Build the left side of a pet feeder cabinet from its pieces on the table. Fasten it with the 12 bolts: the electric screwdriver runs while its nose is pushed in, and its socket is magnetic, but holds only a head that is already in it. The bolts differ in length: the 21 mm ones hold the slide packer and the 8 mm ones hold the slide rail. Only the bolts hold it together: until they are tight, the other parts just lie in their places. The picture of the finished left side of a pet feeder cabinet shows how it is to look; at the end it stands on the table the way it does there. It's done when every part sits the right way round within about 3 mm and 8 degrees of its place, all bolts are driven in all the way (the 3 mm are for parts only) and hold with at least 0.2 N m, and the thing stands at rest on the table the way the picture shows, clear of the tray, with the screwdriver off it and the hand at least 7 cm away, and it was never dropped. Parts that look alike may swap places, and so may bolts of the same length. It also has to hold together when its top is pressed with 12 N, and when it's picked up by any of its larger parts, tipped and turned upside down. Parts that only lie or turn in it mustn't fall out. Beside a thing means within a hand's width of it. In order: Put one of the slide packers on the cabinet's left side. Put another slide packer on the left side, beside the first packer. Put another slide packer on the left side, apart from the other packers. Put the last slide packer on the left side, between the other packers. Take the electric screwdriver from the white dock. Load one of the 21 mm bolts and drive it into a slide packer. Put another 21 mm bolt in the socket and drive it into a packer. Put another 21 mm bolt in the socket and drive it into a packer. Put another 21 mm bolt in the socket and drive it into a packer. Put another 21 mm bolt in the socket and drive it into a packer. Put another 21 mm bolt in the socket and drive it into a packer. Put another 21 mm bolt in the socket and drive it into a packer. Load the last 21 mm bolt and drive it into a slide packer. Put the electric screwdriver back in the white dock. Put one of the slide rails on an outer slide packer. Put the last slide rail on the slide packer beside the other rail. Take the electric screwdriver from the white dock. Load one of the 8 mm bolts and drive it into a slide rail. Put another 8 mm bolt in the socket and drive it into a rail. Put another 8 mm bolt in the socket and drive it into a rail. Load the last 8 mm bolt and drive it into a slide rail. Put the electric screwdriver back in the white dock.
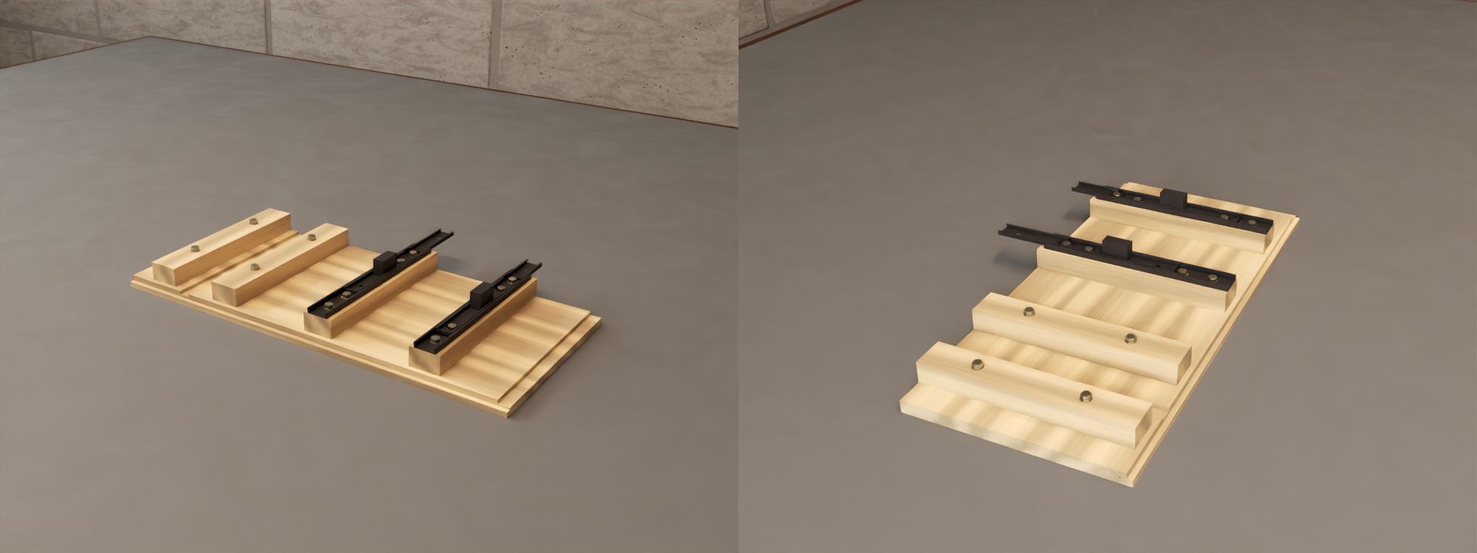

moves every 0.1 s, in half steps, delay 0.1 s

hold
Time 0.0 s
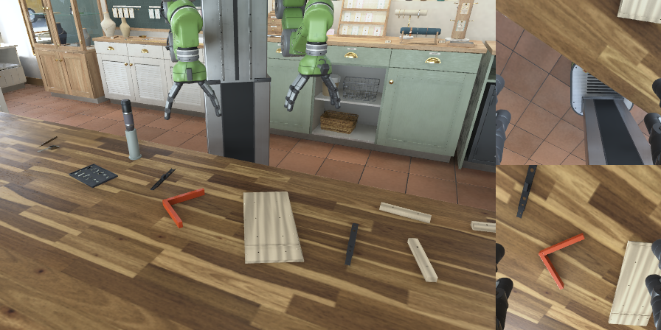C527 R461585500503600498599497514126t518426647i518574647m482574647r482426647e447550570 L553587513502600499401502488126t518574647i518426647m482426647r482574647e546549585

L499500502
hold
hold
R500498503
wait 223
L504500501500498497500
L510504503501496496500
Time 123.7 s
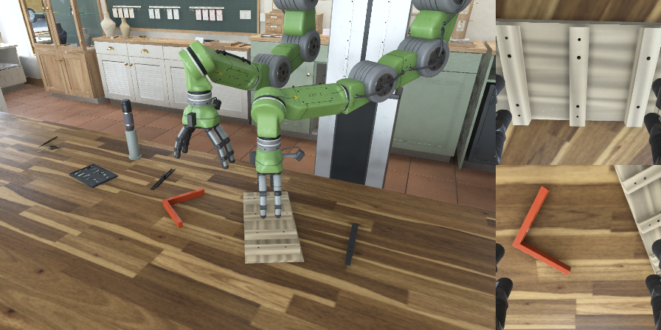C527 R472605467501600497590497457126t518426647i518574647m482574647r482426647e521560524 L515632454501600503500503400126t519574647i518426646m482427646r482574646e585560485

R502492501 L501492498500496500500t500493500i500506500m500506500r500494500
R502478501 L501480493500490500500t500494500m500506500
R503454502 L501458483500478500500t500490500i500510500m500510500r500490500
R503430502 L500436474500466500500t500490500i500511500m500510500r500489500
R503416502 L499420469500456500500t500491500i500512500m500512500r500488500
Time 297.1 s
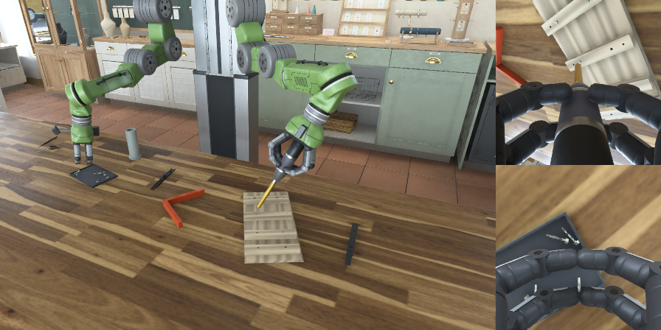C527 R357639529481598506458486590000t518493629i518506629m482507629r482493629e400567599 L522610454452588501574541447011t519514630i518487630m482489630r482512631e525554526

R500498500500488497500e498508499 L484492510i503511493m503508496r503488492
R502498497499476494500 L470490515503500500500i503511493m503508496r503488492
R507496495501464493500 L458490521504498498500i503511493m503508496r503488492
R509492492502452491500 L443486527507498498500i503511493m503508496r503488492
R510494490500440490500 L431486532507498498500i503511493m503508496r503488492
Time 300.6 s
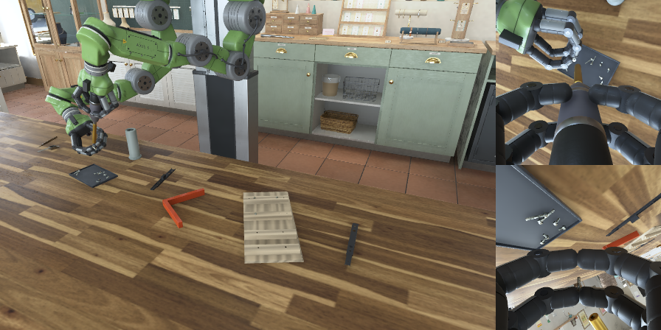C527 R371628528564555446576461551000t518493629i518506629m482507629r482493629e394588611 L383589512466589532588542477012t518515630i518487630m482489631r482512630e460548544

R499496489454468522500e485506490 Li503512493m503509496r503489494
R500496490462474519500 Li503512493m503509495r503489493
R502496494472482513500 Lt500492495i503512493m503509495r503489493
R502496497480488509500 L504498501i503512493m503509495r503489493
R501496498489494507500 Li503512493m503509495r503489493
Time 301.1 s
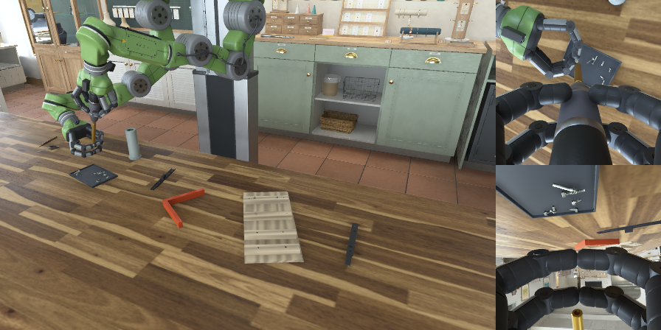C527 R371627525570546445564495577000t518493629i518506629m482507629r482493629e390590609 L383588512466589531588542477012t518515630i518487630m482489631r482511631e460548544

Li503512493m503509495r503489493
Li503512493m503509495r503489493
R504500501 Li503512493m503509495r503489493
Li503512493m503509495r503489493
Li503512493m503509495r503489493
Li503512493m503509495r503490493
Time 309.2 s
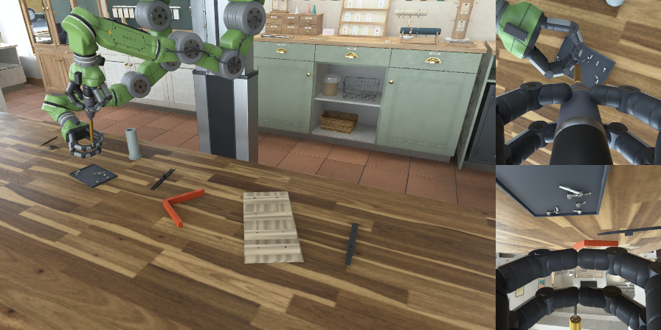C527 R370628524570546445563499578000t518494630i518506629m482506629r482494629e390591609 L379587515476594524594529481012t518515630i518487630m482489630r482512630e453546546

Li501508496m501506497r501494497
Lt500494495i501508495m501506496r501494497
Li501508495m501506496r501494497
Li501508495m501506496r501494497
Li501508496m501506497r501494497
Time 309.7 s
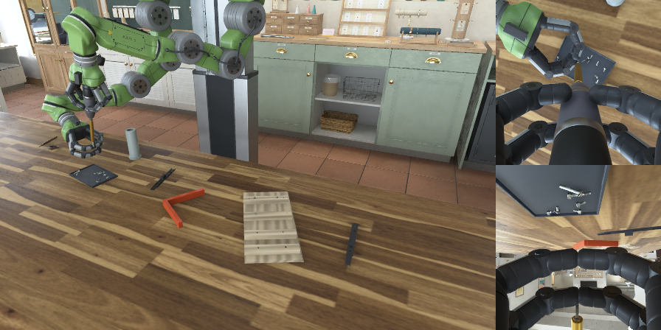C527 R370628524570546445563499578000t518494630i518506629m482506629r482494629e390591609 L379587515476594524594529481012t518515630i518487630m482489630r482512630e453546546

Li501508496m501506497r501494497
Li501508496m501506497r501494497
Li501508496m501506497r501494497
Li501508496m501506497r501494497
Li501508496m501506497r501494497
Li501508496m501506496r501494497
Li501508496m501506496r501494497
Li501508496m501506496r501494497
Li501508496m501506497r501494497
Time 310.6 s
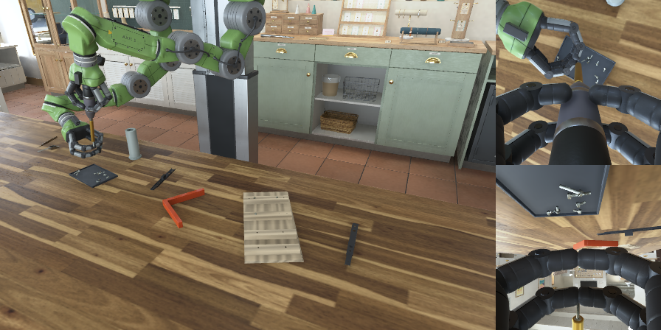C527 R370628524570546445563499578000t518494630i518506629m482506629r482494629e390591609 L379587515476594524594529481012t518515630i518487630m482489631r482512630e453546546

Li501508496m501506496r501494497
Li501508496m501506496r501494497
Li501508496m501506496r501494497
Li501508496m501506496r501494497
Li501508496m501506496r501494497
Li501508496m501506496r501494497
Li501508496m501506496r501494497
Li501508496r501494497
Li501508496r501494497
Li501508496r501494497
Li501508496r501494497
Li501508496r501494497
Li501508496r501494497
L503498502r501494497
R502500501
Re497490498
hold
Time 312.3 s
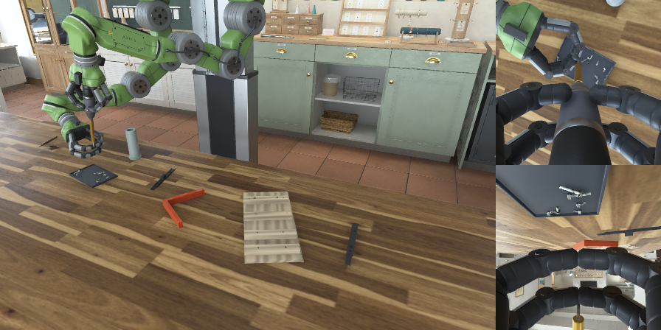C527 R370628524570546445563499578000t518494630i518506629m482506629r482494629e390591609 L379587515476594524594529481012t518515630i518487630m482489631r482512630e453546546

Re497478498 L504498501
Re497474498
Re495468496 Le500484500
Re495472496
Re494468495 Le500484500
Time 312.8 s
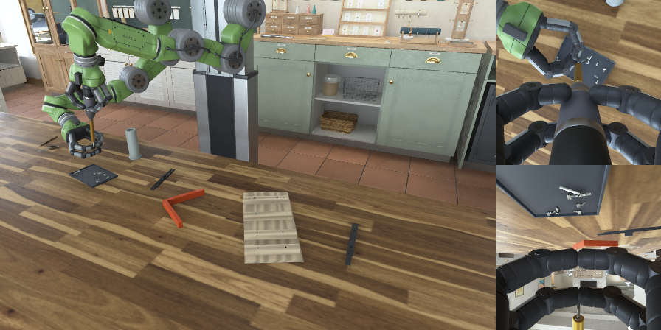C527 R370628524570546445563499578000t518494630i518506629m482506629r482494629e389584608 L379587515476594524594529481012t518515630i518487630m482489630r482512630e454543546

Re494466495 Le500484500
Re492464494 Le502480501
Re492464494
Re491464493 Le500480500
Re491464493
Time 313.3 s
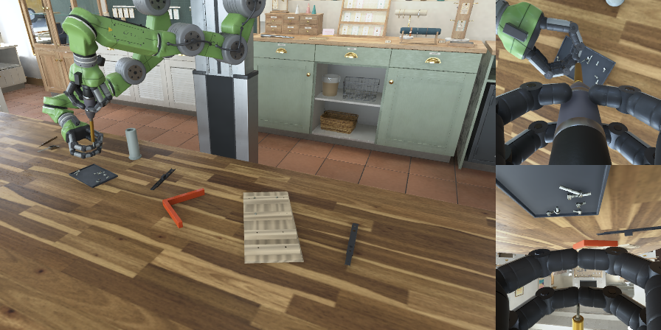C527 R370628524570546445563498578000t518494630i518506629m482506629r482494629e388577607 L379587515476594524594529481012t518515630i518487630m482489630r482512630e454540547

Re491464493 Le500480500
Re491468493
Re491470493 Le500482500
R503498502e491474493 L503496502
hold
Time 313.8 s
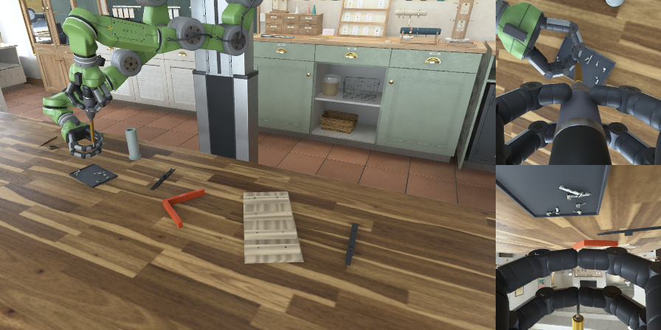C527 R370628524570546445563498578000t518494630i518506629m482506629r482494629e385567605 L379587515476594524594529481012t518515630i518487630m482489630r482511630e455535547

Re494484495
R504496501 L504494501
hold
hold
R502496501
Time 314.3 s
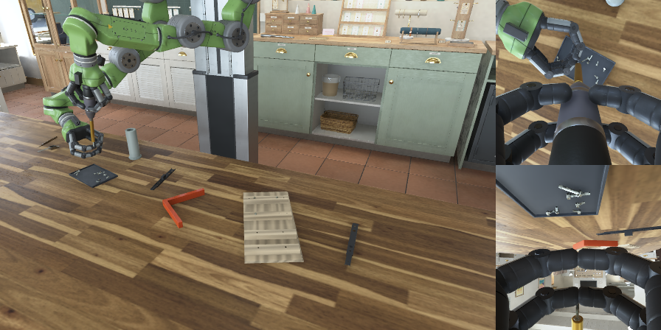C527 R370628524570546445563499578000t518494630i518506629m482506629r482494629e384565604 L379587515476594524594529481012t518515630i518487630m482489630r482511630e455534548

L502496501
hold
hold
R500498500508506496500t500501499i500497499m500498499r500502499 L508492499m500507496
R498498499519512492500t500497500i500502500m500502500r500498500 L514488496
R497500498536524483500t500494501i500506501m500506501r500494501 L530486488498500499500
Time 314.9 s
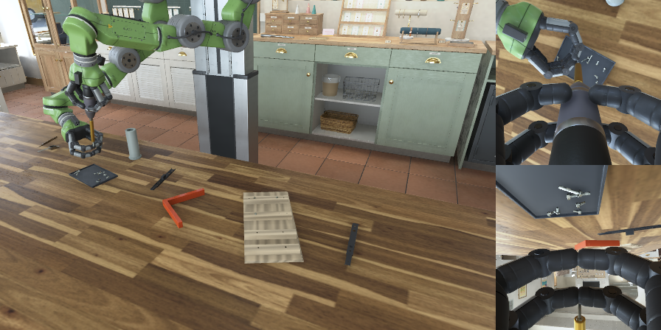C527 R370628524569547445566492575000t518493630i518506629m482506629r482493629e384564604 L380586514476594524594529481012t518515630i518487630m482489630r482512630e456534547

R494502498553536475500t500494501i500507501m500507501r500494501 L549488480497502498500
R492504497565546472500m500505501 L571494472497504498500
R489502494568552472500i500502501 L584502467495506496500
R489502494568556472500e505484491 L591508465495506496500
R489502494567560474500 L591508462495506496500
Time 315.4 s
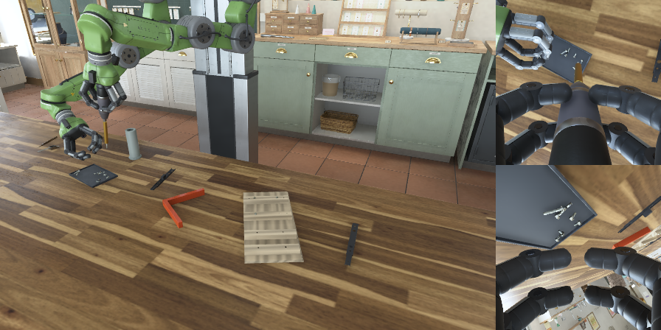C527 R367630524561560448579449533010t518487631i518513630m482513630r482487630e385560603 L395586508478595522594526477012t518515630i518487630m482489630r482511630e463535548

R488504496563564476500e506490492 L589508461495506496500
R488504496561566477500 L591508462495506496500
R489504494559568477500e504490488 L593508464494506495500
R489502494557570479500e504496488 L591508465494506495500t501494496
R491504495556574481500 L590508464495506496500
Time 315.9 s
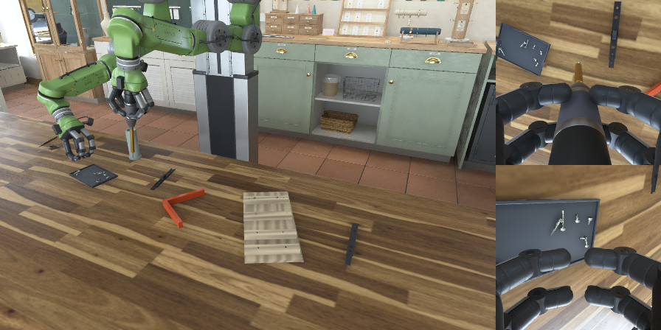C527 R364632523547575454562435456010t518487631i518513631m482513630r482487630e386557601 L418588498482597518593523471012t518515630i518487630m482489630r482511630e474538548

R489504494552576483500e506494487 L590508464495506496500
R489504494550578486500 L591508462495506496500
R488504496547580489500e504496485 L590508464494506495500t499496498r500493497
R488502496544582489500e504498485 L590508464494506495500
R488506496540584491500 L588508463494506495500
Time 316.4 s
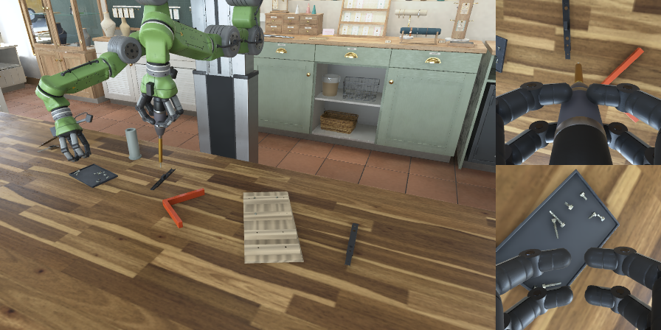C527 R360634521528590466497466406010t518487631i518513631m482513630r482487630e388555597 L443592487486598514592519465010t519514629i518487630m482489630r482511630e484543547

R488504496538584494500e502494481 L587508464497506495500
R489504494535586494500 L587506464497506495500
R488506496532588498500e503496480 L589508465495506496500
R488504493530588501500e505502478 L591506465494506495500
R490506497526590503500 L591506465494504495500e525508484
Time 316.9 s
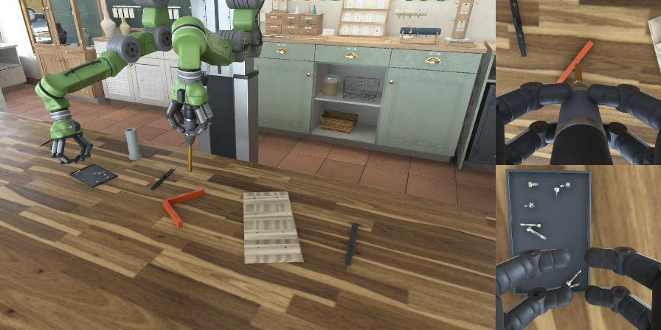C527 R357635520512597479435492425010t518487631i518513631m482513630r482487630e389554594 L463594478489599512590515460011t519514629i518487630m482489630r482511631e490545545

R489502494523590503500e503502477 L587504464494504495500
R491510495519580505500 L587506464495506496500
R494522498513564506500 L587510467495506496500
R494520498508542506500 L587504464494506495500
R498524503503520502500 L584510467494506495500
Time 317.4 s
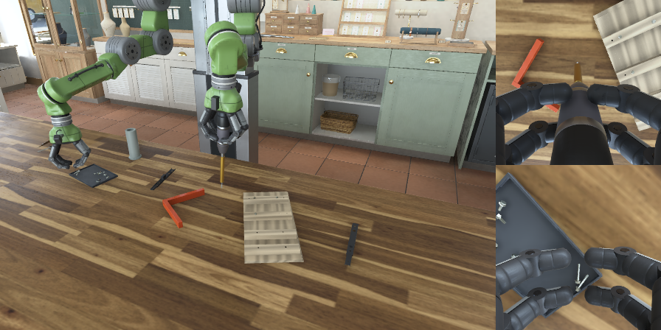C527 R355639518499600493402498482010t518487631i518513631m482513630r482487630e390554588 L486597468492599508589510455011t518514629i518487630m482489630r482511631e497548539

R499516502 L583508466494506495500e527504473
R500508503500502500500 L583508466494506495500
L584508465494506495500
L587510464494504495500
L579512468494504495500
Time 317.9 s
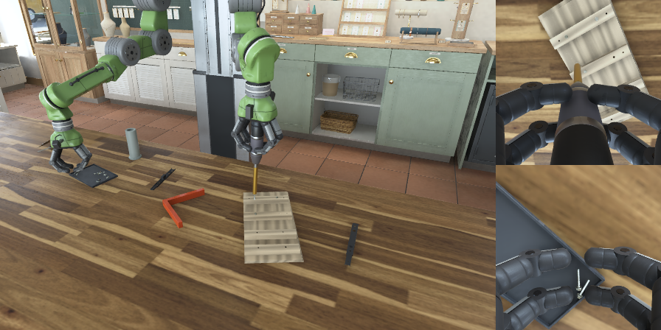C527 R354642518498600494401497488010t518487631i518513631m482513630r482487630e389555587 L511601457497600505586505449011t518514629i518487630m482489630r482511631e506550531

L569512473494504495500
L546512483
L525510491497502498500
L507510498
L500506503r500493496
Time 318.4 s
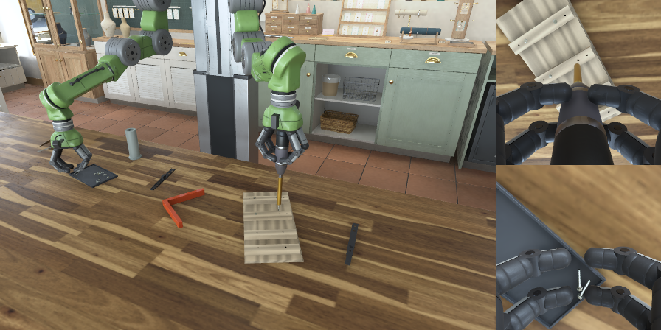C527 R354642518498600494401497487010t518487631i518513631m482513630r482487630e389555587 L522604452499600503585502447011t518514629i518487630m482489630r482511631e510552527

L498502503
hold
hold
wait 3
Li500508495
hold
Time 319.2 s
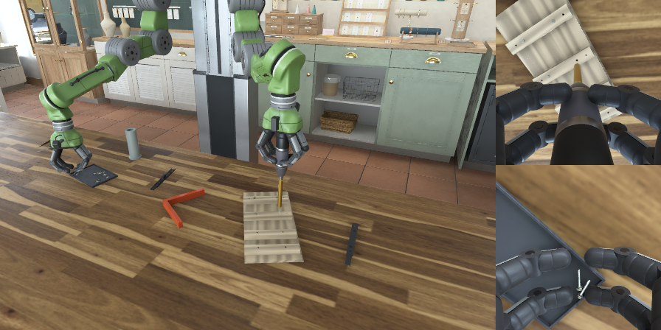C527 R354642518498600494401497487010t518487631i518513631m482513630r482487630e389555587 L522605452499600502585502447011t518514629i518487630m482489630r482511631e510552527

hold
hold
Lt500496498
hold
hold
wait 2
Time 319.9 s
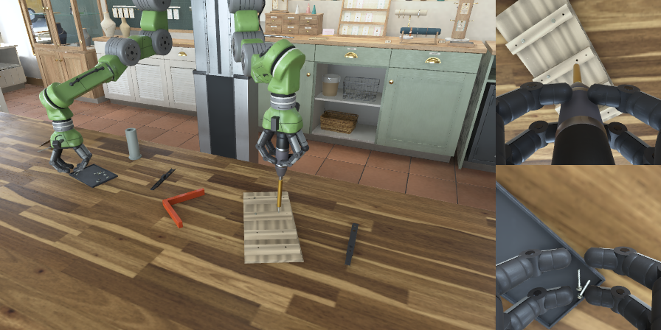C527 R354642518498600494401497487010t518487631i518513631m482513630r482487630e389555587 L522605452499600502585502447011t518514630i518487630m482489630r482511631e510552527

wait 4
Lr500493495
hold
hold
hold
Lm500506497
hold
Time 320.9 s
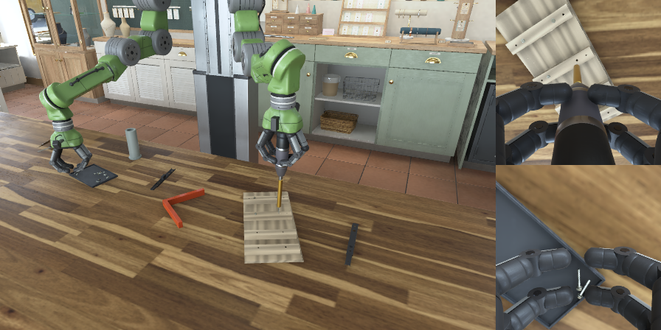C527 R354642518498600494401497487010t518487631i518513631m482513630r482487630e389555587 L522605452499600502585502447011t518514630i518487630m482489630r482511630e510552527

hold
hold
hold
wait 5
L501496506
L502494507
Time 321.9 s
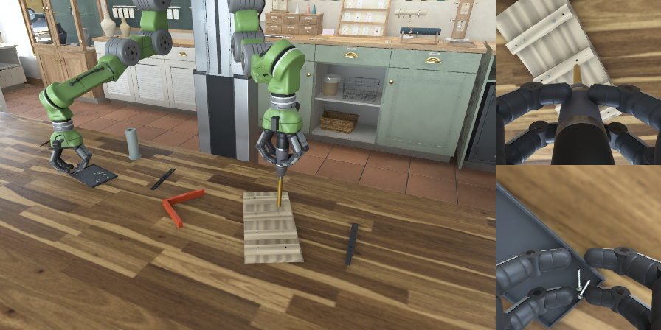C527 R354642518498600494401497487010t518487631i518513631m482513630r482487630e389555587 L522605452499600502585502447011t518514630i518487630m482489630r482511630e510553528

L504494508
L504494508
L504498508
L501500506
L499502504
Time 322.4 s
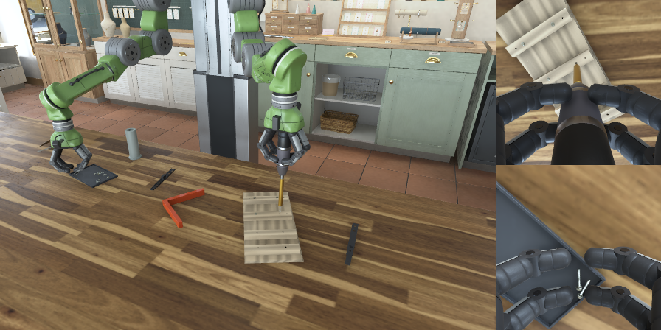C527 R354642518498600494401497487010t518487631i518513631m482513630r482487630e389555587 L523605454499600502585502447011t518514630i518487630m482489630r482511630e511553528

L499502504
L499502504
L500502503
L500504503
L500504503
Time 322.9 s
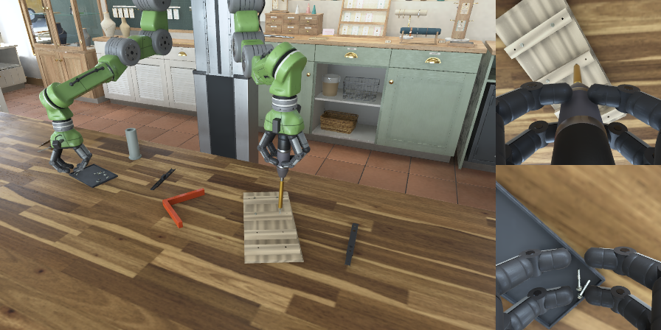C527 R354642518498600494401497487010t518487631i518513631m482513630r482487630e389555587 L523607454499600502585502447011t518514630i518487630m482489630r482511630e511554529

L499504504
L498506503
L498506503
L498504503
L500502503
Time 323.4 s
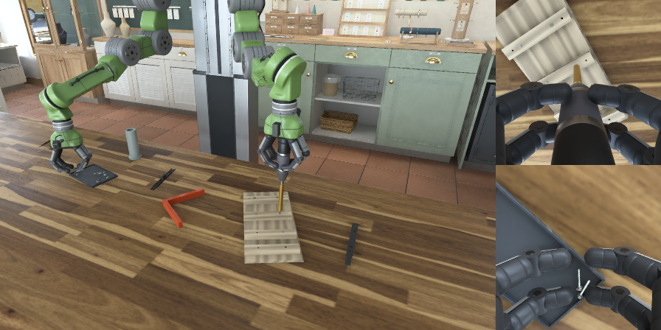C527 R354642518498600494401497487010t518487631i518513631m482513630r482487630e389555587 L523610454499600502585502447011t518514630i518487630m482489630r482511630e511555529

L500502503
L500502503
L499504504
L499506504
L499496502
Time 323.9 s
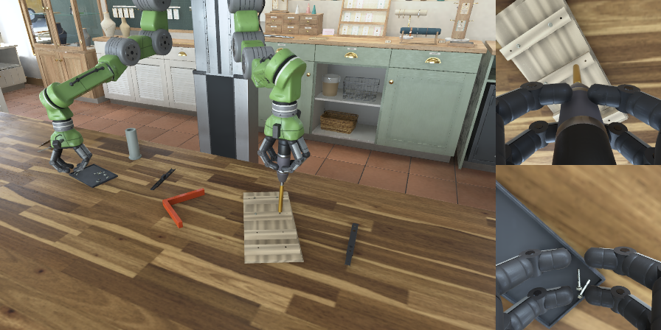C527 R354642518498600494401497487010t518487631i518513631m482513630r482487630e389555587 L523611454499600502585502447011t518514629i518487630m482489630r482511630e511556529

L499494502i500509495
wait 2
Lr500492495
hold
Lt500495498i500510494m500507497r500491495
L499502504t500494497i500511493m500508496r500490494
